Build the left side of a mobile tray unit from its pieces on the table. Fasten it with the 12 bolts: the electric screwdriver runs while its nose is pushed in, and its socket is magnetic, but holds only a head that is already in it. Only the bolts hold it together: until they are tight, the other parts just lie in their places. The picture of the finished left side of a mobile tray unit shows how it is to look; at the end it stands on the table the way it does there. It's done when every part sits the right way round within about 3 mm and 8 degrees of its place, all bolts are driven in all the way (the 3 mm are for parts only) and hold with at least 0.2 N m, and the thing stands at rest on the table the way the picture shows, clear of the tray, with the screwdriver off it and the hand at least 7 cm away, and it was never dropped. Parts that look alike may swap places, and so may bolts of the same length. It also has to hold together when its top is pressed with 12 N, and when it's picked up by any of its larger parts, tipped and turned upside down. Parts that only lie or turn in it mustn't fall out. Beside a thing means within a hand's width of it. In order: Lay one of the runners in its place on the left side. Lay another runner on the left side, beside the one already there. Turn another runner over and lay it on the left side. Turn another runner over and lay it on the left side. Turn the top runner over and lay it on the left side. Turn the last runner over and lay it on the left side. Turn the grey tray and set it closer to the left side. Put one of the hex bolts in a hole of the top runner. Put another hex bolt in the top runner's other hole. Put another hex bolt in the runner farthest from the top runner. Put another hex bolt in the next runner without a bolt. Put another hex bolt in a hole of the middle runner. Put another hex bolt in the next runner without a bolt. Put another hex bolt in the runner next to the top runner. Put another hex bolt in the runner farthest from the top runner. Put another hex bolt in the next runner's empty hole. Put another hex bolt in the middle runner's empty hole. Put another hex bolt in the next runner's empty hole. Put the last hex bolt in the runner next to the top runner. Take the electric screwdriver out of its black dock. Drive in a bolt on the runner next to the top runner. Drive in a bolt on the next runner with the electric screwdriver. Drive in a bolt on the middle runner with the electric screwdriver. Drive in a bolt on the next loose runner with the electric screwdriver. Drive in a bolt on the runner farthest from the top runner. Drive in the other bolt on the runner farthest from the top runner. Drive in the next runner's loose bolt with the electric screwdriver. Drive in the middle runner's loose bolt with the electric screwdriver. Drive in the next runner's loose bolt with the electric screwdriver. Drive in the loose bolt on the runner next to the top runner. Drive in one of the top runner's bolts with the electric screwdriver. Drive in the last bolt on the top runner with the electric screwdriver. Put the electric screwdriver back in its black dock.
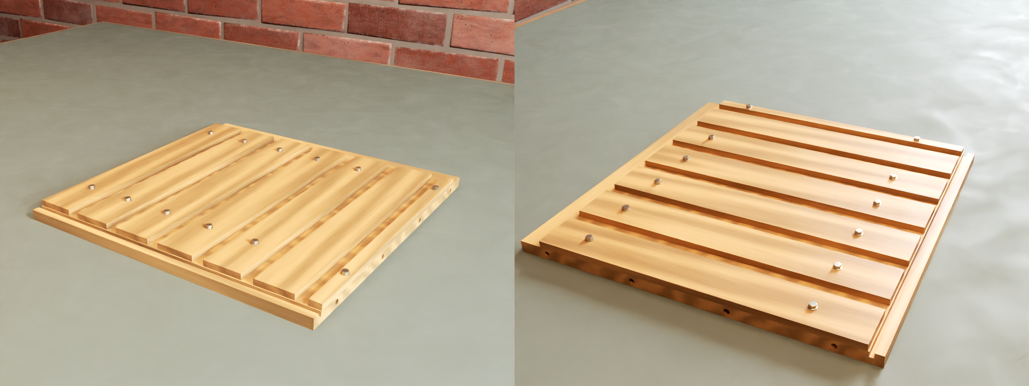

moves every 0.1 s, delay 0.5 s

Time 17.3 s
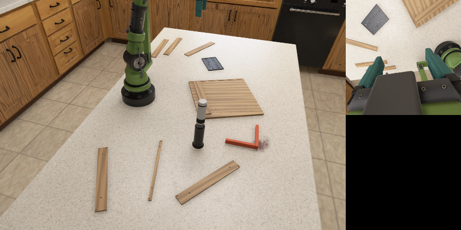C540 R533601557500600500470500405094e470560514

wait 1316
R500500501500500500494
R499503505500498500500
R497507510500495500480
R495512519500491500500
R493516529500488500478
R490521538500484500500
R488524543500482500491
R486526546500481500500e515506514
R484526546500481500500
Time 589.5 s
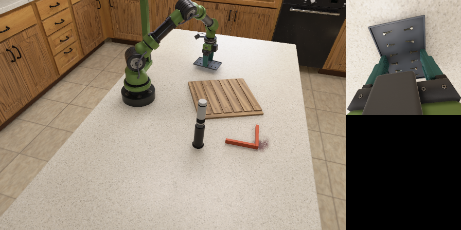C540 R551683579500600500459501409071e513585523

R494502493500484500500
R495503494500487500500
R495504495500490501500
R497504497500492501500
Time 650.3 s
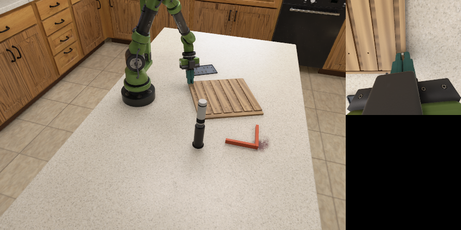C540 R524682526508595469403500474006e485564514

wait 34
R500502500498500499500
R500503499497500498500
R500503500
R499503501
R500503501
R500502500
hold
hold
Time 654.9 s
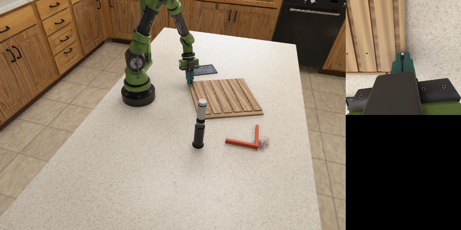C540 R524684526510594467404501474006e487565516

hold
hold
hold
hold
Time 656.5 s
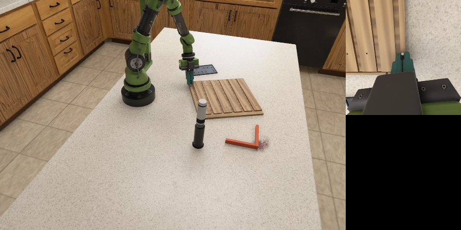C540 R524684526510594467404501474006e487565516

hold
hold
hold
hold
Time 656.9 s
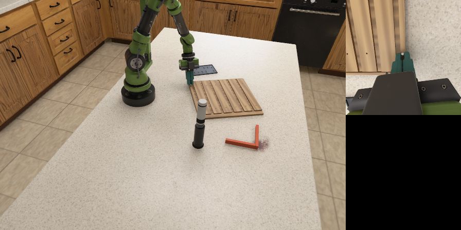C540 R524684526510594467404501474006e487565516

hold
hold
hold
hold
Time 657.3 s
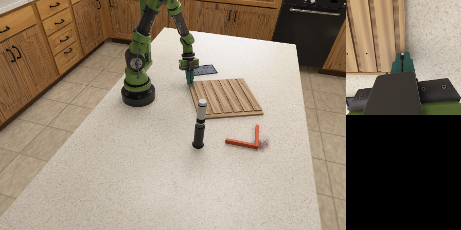C540 R524684526510594467404501474006e487565516

hold
hold
hold
hold
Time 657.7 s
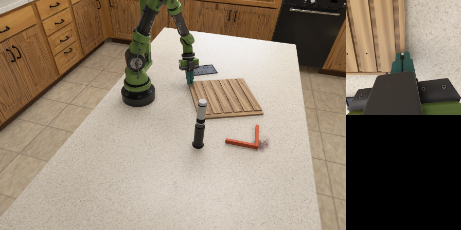C540 R524684526510594467404501474006e487565516

hold
hold
hold
hold
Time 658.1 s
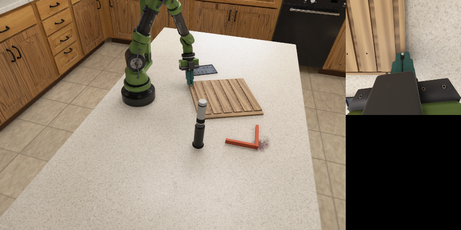C540 R524684526510594467404501474006e487565516

hold
hold
hold
hold
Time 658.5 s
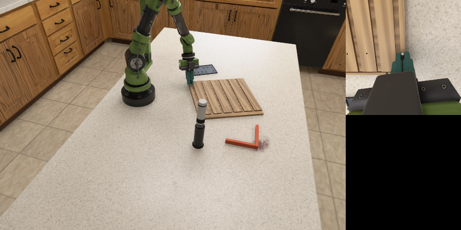C540 R524684526510594467404501474006e487565516

hold
hold
hold
hold
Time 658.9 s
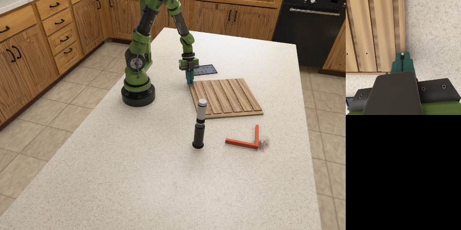C540 R524684526510594467404501474006e487565516

hold
hold
hold
hold
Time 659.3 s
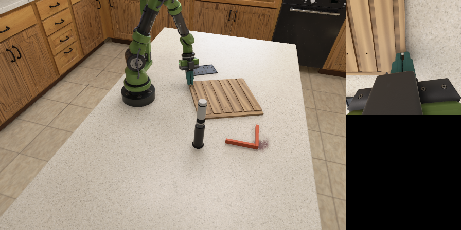C540 R524684526510594467404501474006e487565516

hold
hold
hold
hold
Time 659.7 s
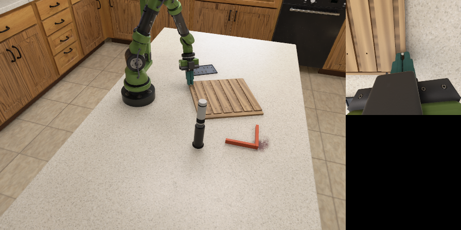C540 R524684526510594467404501474006e487565516

hold
hold
hold
hold
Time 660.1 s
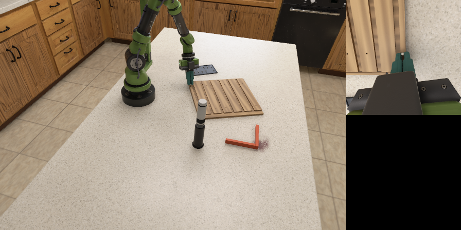C540 R524684526510594467404501474006e487565516

hold
hold
hold
hold
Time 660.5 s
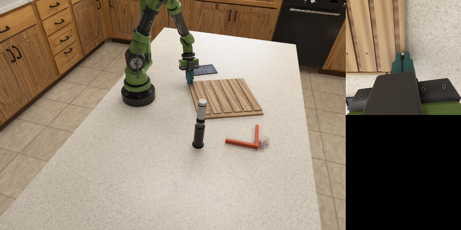C540 R524684526510594467404501474006e487565516

R500501500500500500515
R500501500500500500508e503501497
R500500500
hold
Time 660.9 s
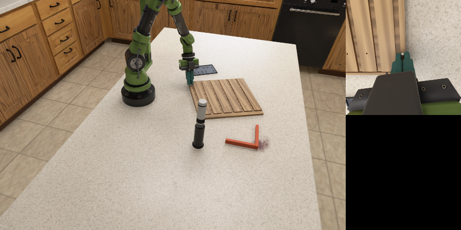C540 R524684526510594467404501474006e487565516

R500498500
R500495500
R501492501501499500500
R501490503502496500500
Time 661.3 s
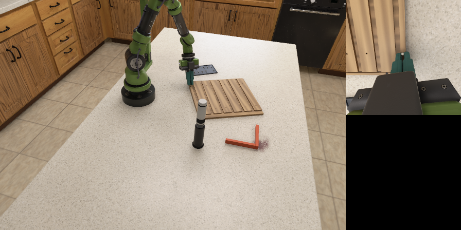C540 R523684526510594467403501474016e488565515

R502488506504491501500
R503488510506486502500
R503491513508481504500
R503495516509477505500
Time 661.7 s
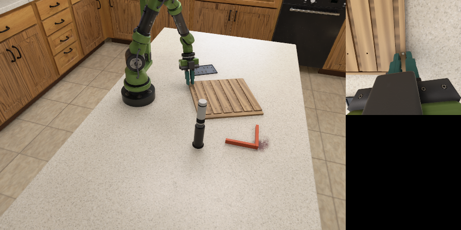C540 R524683526510594467404501474014e486564514

R503497518509476506500
R502498518509475507500
R501498518508475508500
R500498518508475508500
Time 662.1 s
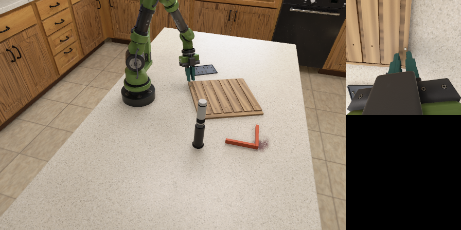C540 R525678529513596476409502459014e480562511

R500498518507475509500
R500499517506474510500
R501499517505474511500
R501499516504475511500
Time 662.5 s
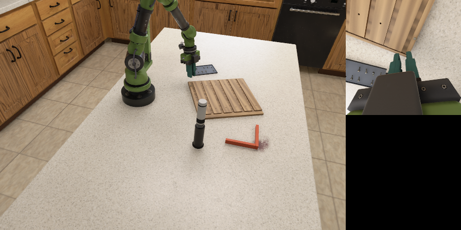C540 R525677536509599492429501430014e480562508

R501500515503475511500
R501500514502475511500e531517496
R501500514501474511500
R501500513500475511500
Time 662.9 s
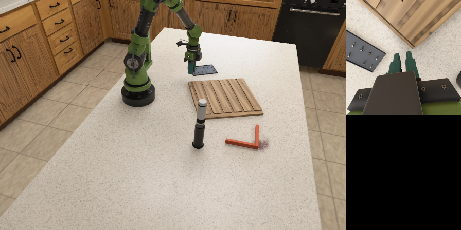C540 R525676544496600503459501409014e488565505

R500501512499475511500
R501501512498475511500
R502500513497475511500
R502500513495475510500
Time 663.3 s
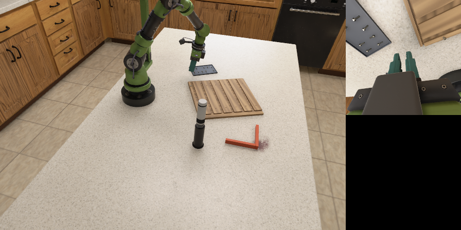C540 R526676550478598502495501400014e500572504

R502501512494475510500
R502501511494475509500
R502501510493475509500
R503501511492475508500
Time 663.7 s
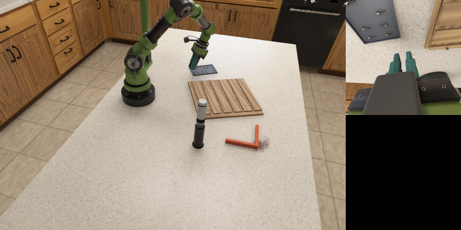C540 R526676556464592489532501405014e511581510

R504501511492475507500
R505501510491475506500
R506502510490475506500
R506503511490474505500
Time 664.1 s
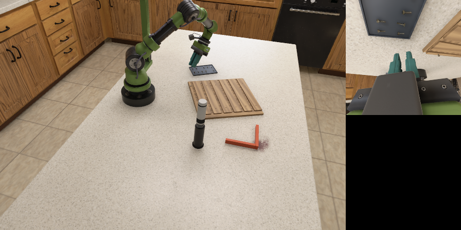C540 R527676561459585466564500423014e517590524

R507503512490474504500
R507504512489475503500e485517533
R507505512489476501500e488518527
R508506511490478500500e491518521
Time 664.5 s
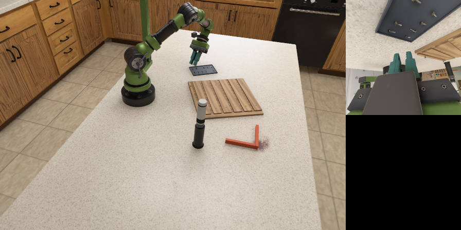C540 R529677566470573439590500456014e515598540

R507507510492481500500e495516515
R505509507494486500500
R503509505496492500500e500512505
R501508502498496500500
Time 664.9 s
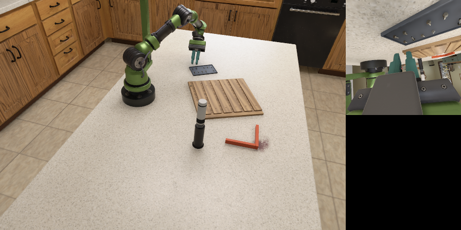C540 R532678570490563423599500487014e509605554

R501506500
hold
hold
hold
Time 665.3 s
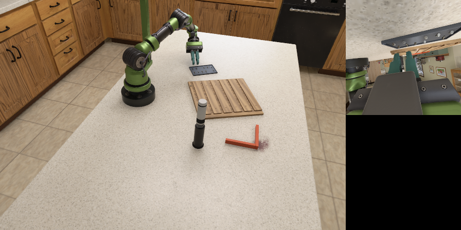C540 R535681574510554416599500512014e507611559

hold
hold
hold
hold
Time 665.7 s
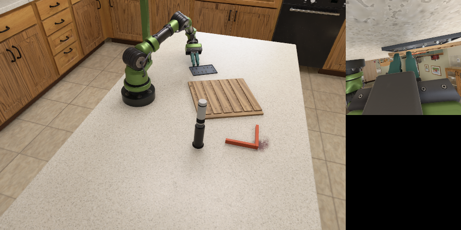C540 R535683575511553416599500514014e508613559

hold
hold
hold
hold
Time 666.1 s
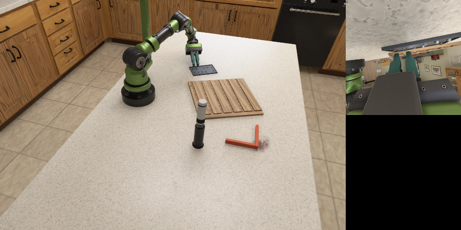C540 R535683575511553416599500513014e508613559

hold
hold
hold
hold
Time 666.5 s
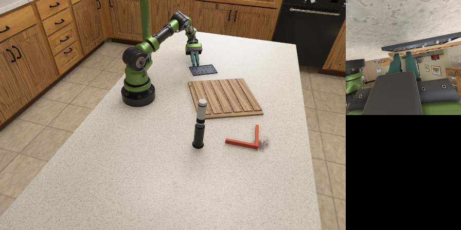C540 R535683575511553416599500513014e508613559

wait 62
R500501499
R501503499500501500500
R502505498500502500500
R503506498
R502506498500501500500
R501504499
R500502500
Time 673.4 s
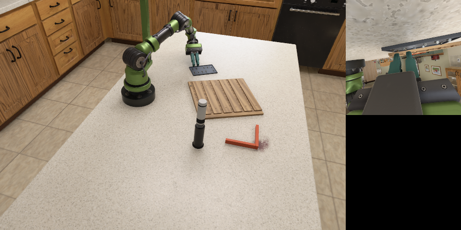C540 R535684574511553416599500513014e508613559

hold
R500501500500500500486
R500500500
hold
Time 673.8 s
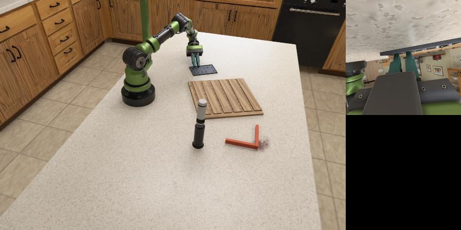C540 R536686574509553416599500511014e509615559

hold
hold
hold
hold
hold
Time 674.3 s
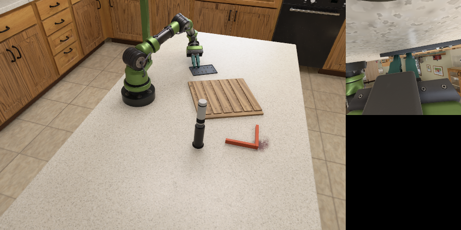C540 R536686574509553416599500511009e509615559

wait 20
R500498500
R500494500
R501489498501501500500
R504485493503502500500
R509483485506503500500
R514483476509505501500
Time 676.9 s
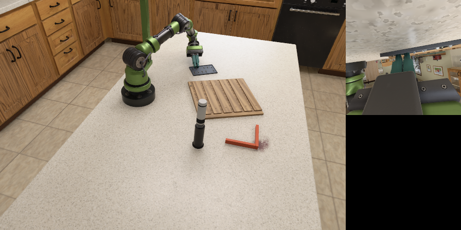C540 R536685574509553416599500511006e509615559

R519486468512508501500
R524490461515510500500e524478440
R527493457517510499500
R528494457518510499500
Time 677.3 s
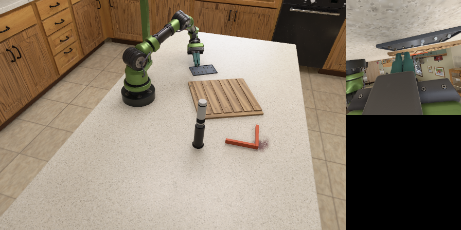C540 R538680570507557418600500509006e511608554

R528495458518511499500
R527497458517511498500
R527498459517510497500e500494441
R527498459517510496500
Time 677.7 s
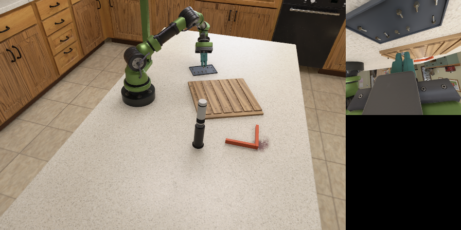C540 R547675555498573432600499496006e520598530

R528498459517511495500
R530499459517510495500
R531500458517510494500e491508452
R531500458517510493500
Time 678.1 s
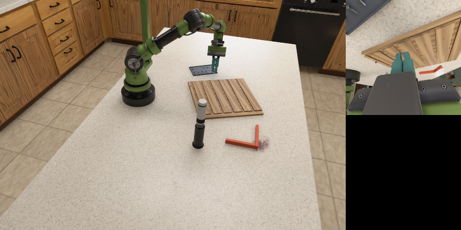C540 R559674537491588454598500481006e522594505

R531501457516511493500
R531503457516511492500
R531505457516510491500e490521462
R531506457515510491500
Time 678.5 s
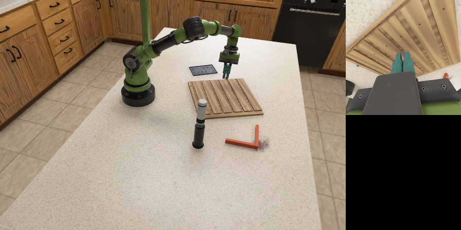C540 R572673519493598479594500466006e519595484

R529507459514510491500
R527509463513509491500
R522512470510507492500
R516513479507505494500
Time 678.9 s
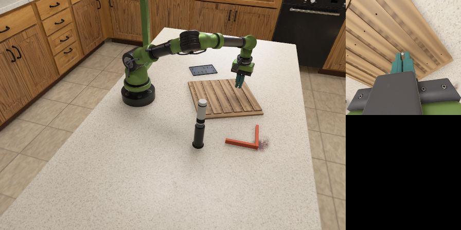C540 R585674501503600504587500451006e515601467

R510511487504503496500
R505509495
R502506499500501500500
hold
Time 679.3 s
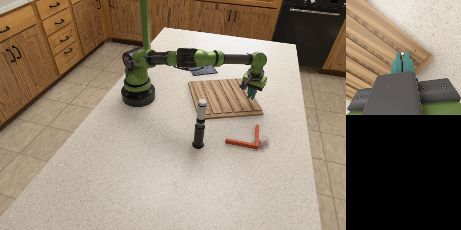C540 R596678486516596522580500441006e512611457

hold
hold
hold
hold
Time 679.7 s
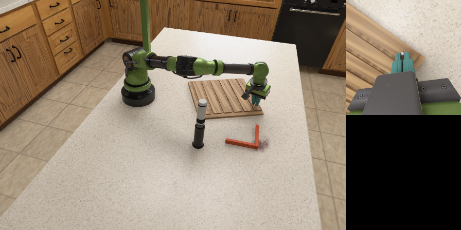C540 R599682482520595525578500438006e512615455

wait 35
R500501500501500499500
R499502499503500498500e495508492
R499503499504500497500
R500503500
R500503500
R500503500
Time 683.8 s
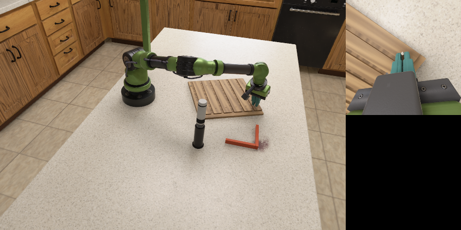C540 R599682482520595525578500438006e512616455

hold
hold
hold
hold
